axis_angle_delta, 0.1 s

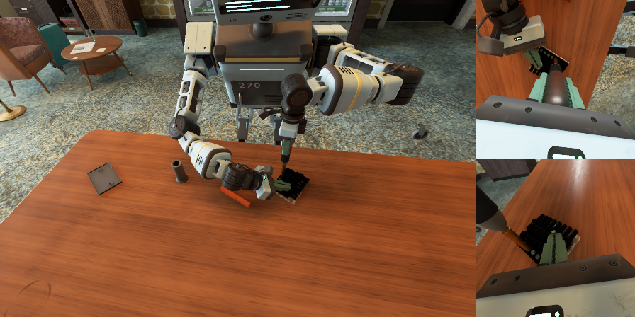R 526 106 42, -21 85 -49, 97 24 0, 3. L 465 96 185, 0 0 -100, -97 23 0, 34. Base. Camera 997 17 717, -66 -11 -74, -10 99 -5

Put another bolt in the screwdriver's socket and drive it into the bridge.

right position: 0.1 0.0 -0.3; rotation: -0.98 0.08 -0.17 0.4; gripper: 0.0
left position: 0.1 0.1 -0.3; rotation: 0.74 -0.67 -0.12 0.1; gripper: 0.0
base: 0.0 0.0 0.0
